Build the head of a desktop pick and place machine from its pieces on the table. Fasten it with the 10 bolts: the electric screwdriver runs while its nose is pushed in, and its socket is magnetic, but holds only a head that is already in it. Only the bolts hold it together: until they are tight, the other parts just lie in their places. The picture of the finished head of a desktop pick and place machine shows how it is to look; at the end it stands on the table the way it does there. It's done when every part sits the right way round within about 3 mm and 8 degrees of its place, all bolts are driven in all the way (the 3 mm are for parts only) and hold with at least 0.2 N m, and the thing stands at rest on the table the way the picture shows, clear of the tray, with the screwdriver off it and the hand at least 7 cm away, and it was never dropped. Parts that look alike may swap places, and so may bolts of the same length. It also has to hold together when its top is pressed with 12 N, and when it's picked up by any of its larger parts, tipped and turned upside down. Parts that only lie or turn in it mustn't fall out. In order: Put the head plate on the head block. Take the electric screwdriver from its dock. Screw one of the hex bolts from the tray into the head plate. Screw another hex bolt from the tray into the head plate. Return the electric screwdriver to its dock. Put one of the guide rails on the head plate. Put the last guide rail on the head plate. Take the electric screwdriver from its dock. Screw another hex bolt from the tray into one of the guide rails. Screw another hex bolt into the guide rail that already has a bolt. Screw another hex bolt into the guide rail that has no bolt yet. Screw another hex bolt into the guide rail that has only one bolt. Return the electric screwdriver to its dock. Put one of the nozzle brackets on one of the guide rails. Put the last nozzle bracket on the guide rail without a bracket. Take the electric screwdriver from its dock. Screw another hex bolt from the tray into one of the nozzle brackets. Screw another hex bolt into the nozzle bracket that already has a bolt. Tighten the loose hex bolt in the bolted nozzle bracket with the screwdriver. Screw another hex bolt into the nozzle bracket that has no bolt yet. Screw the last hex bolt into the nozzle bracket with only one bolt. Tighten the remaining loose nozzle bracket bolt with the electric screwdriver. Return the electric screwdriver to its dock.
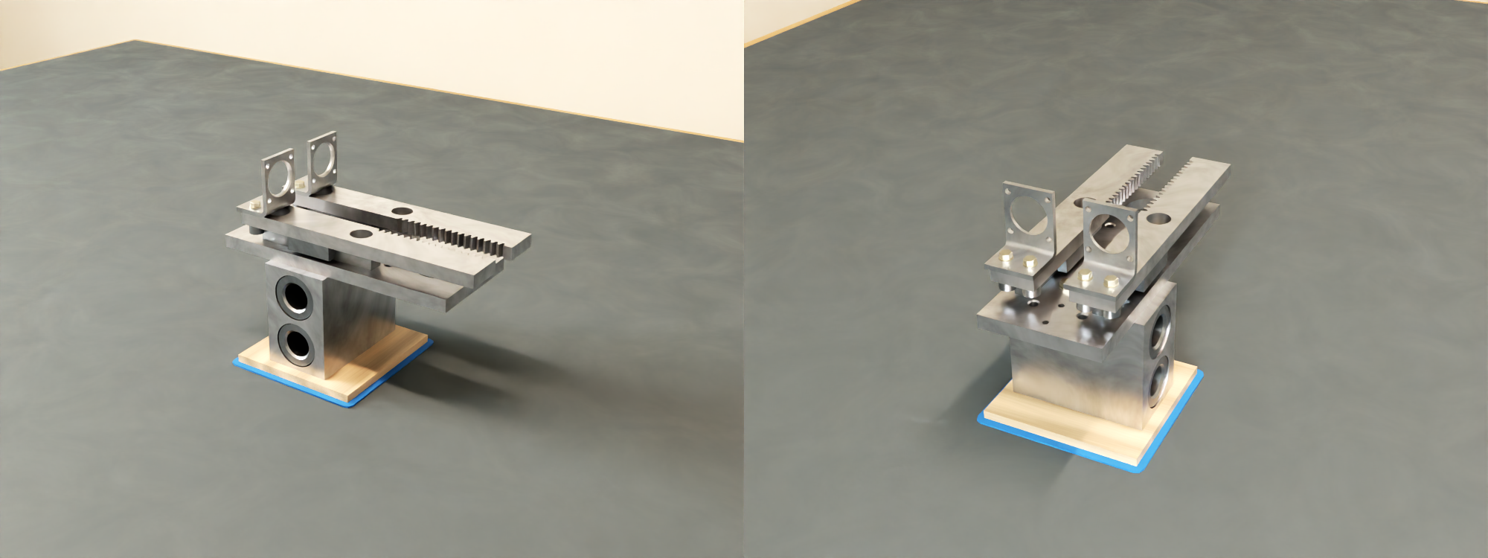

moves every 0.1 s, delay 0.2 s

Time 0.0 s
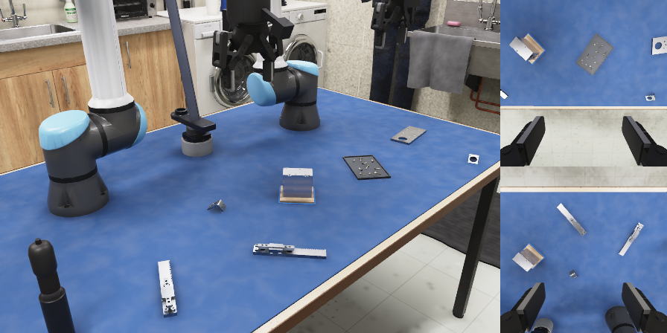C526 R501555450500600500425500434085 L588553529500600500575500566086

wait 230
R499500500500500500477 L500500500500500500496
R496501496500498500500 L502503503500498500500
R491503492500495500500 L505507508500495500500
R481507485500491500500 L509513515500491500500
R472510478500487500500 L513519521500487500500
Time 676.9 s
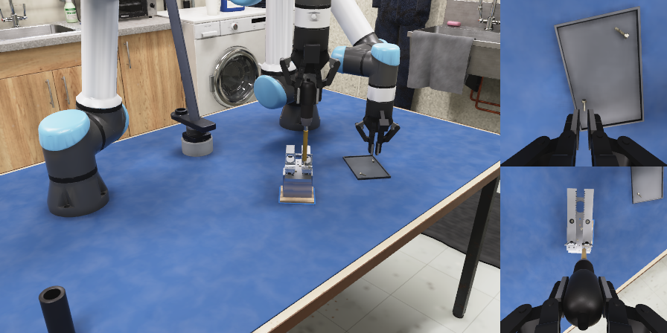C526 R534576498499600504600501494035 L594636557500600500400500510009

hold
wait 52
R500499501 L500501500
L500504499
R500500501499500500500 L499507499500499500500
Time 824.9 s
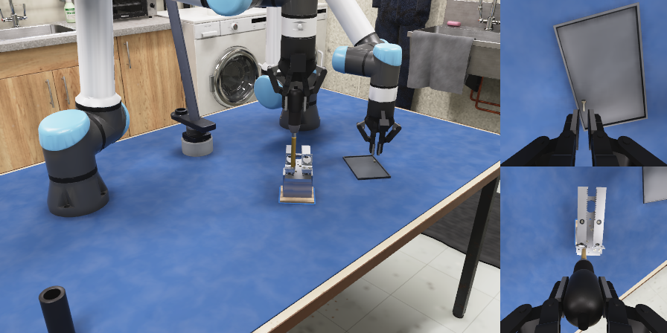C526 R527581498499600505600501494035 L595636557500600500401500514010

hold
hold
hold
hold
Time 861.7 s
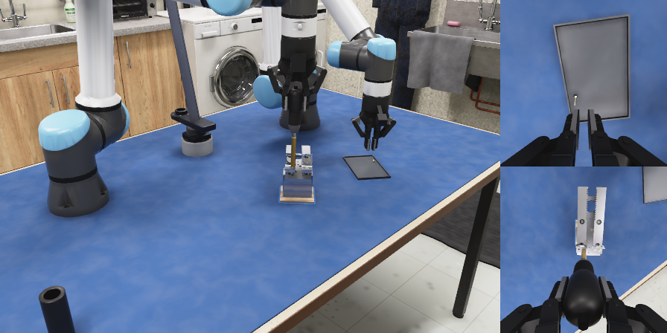C526 R527581498499600505600501494035 L591632558500600500400500503010

hold
hold
hold
hold
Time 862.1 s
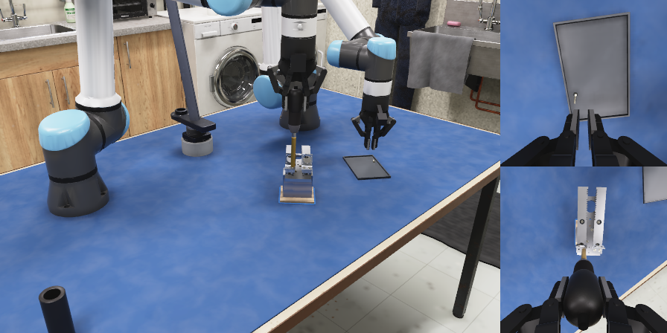C526 R527581498499600505600501494035 L591632558500600500400500503010

hold
hold
hold
hold
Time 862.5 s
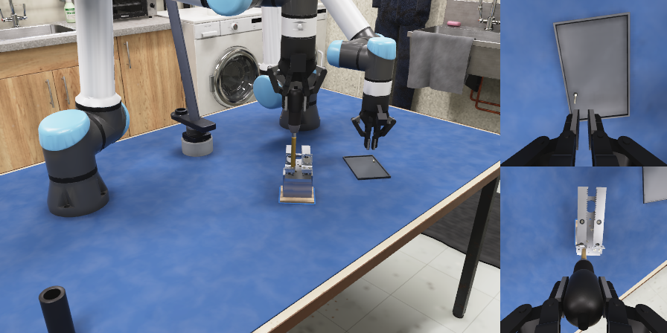C526 R527581498499600505600501494035 L591632558500600500400500503010

hold
hold
hold
hold
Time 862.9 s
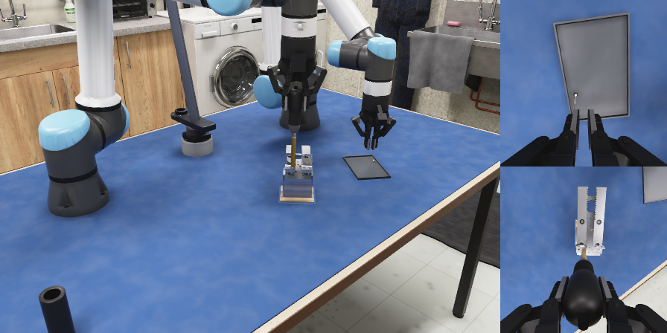C526 R527581498499600505600501494035 L591632558500600500400500503010

hold
hold
hold
hold
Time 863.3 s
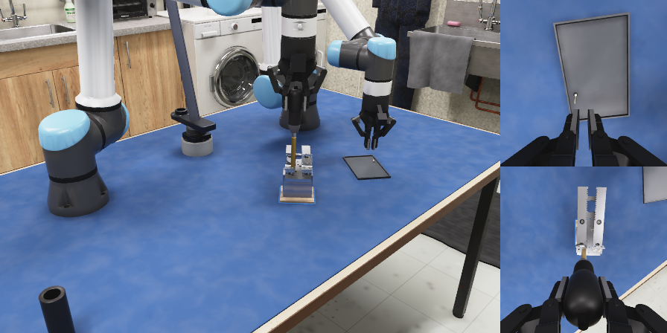C526 R527581498499600505600501494035 L591632558500600500400500503010

hold
hold
hold
hold
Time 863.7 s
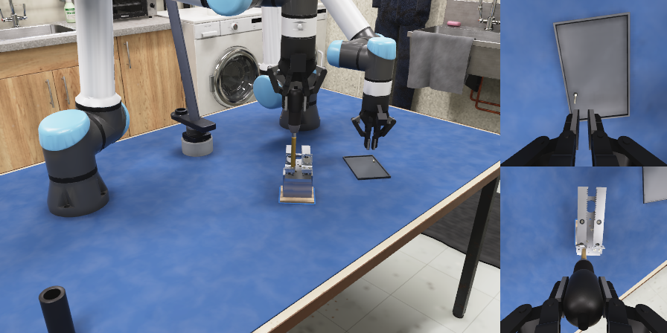C526 R527581498499600505600501494035 L591632558500600500400500503010

hold
hold
hold
hold
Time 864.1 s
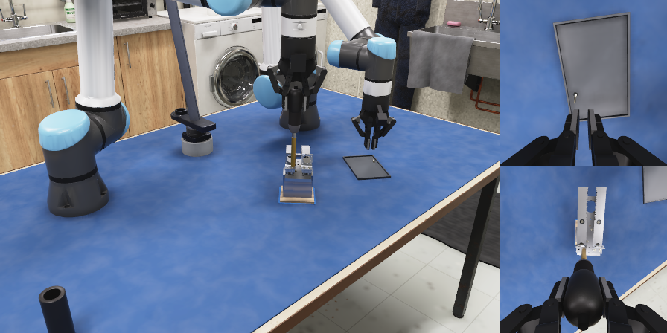C526 R527581498499600505600501494035 L591632558500600500400500503010

hold
hold
hold
hold
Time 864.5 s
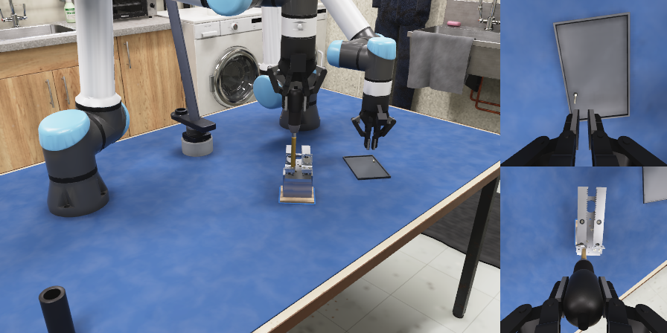C526 R527581498499600505600501494035 L591632558500600500400500503010

hold
hold
hold
hold
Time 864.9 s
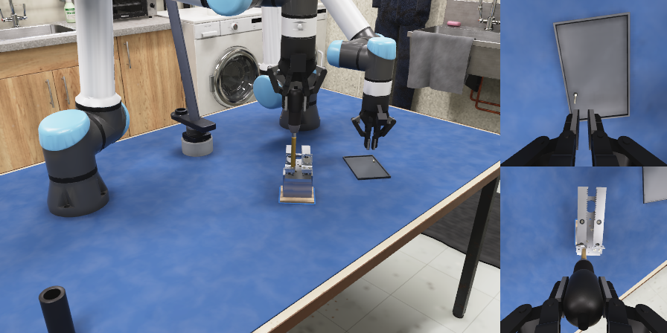C526 R527581498499600505600501494035 L591632558500600500400500503010

hold
hold
hold
hold
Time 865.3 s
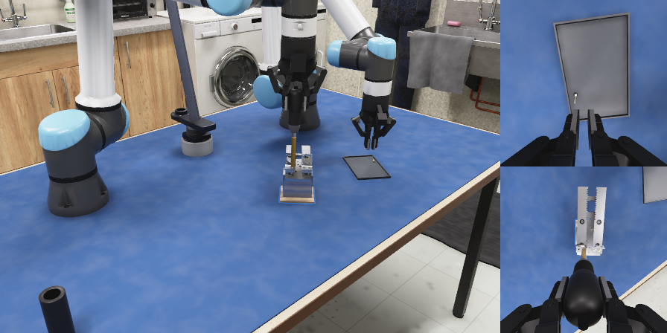C526 R527581498499600505600501494035 L591632558500600500400500503010

hold
hold
hold
hold
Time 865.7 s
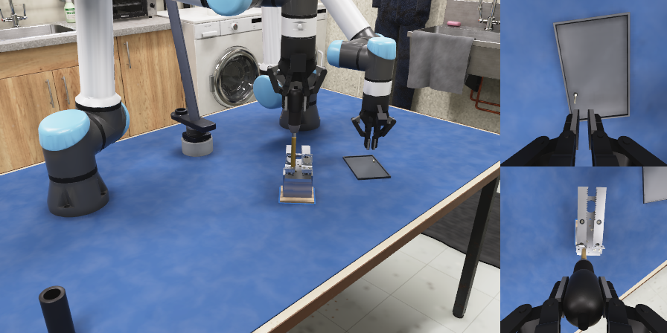C526 R527581498499600505600501494035 L591632558500600500400500503010

hold
hold
hold
hold
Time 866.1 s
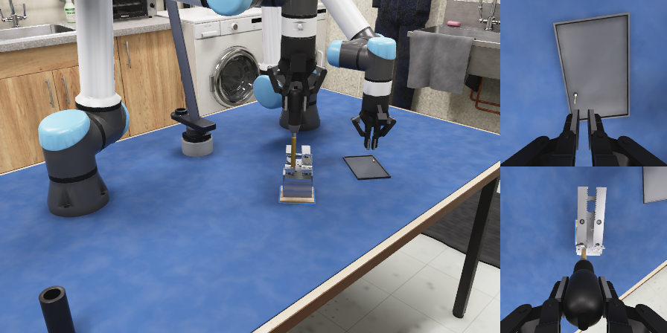C526 R527581498499600505600501494035 L591632558500600500400500503010

hold
hold
hold
hold
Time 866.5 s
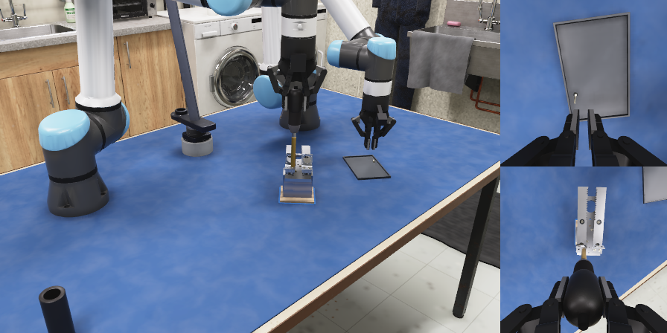C526 R527581498499600505600501494035 L591632558500600500400500503010

hold
hold
hold
hold
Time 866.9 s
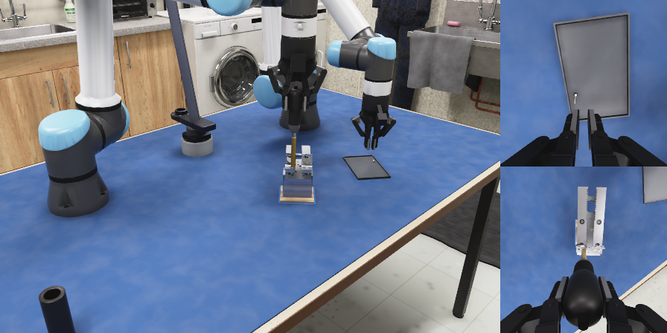C526 R527581498499600505600501494035 L591632558500600500400500503010

hold
hold
hold
hold
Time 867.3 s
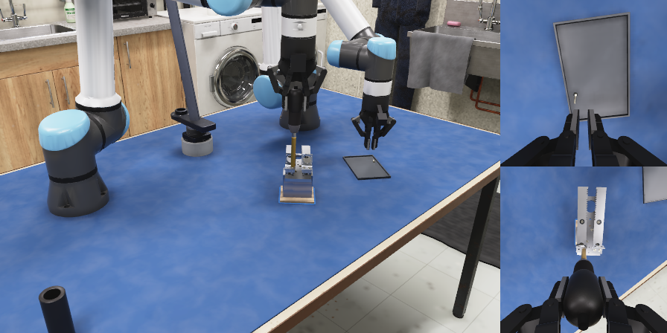C526 R527581498499600505600501494035 L591632558500600500400500503010

hold
hold
hold
hold
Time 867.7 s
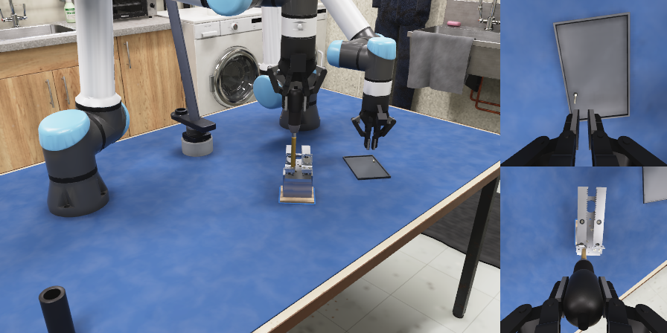C526 R527581498499600505600501494035 L591632558500600500400500503010

hold
hold
hold
hold
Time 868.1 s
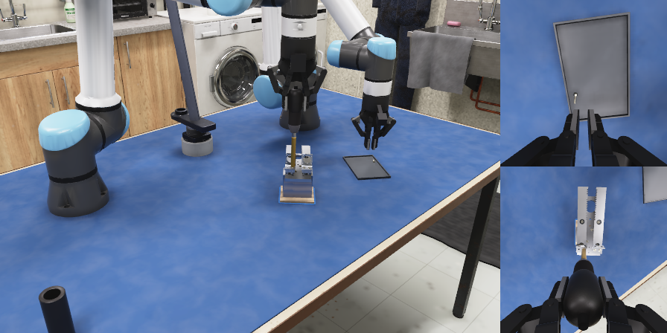C526 R527581498499600505600501494035 L591632558500600500400500503010

hold
hold
hold
hold
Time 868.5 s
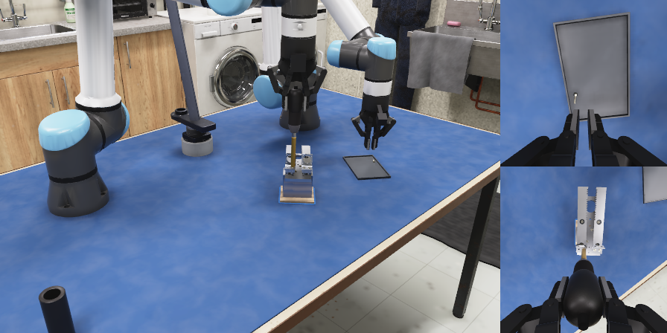C526 R527581498499600505600501494035 L591632558500600500400500503010

hold
hold
hold
hold
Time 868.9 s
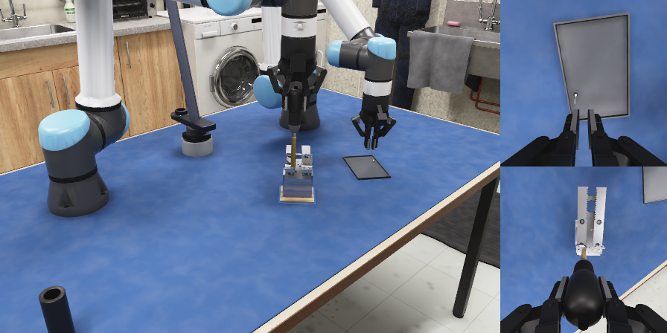C526 R527581498499600505600501494035 L591632558500600500400500503010

hold
hold
hold
hold
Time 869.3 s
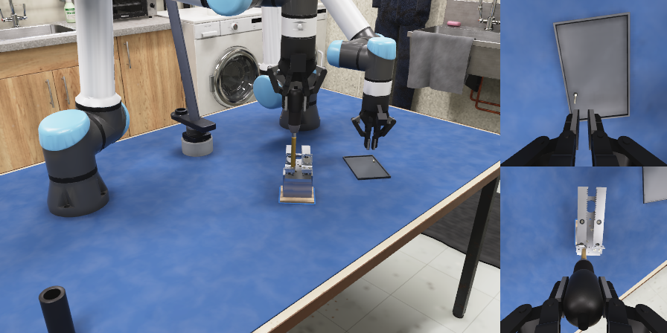C526 R527581498499600505600501494035 L591632558500600500400500503010

L500500500500500500515
L500500500500502500500
L500500500500505500500
L501501500500509500500
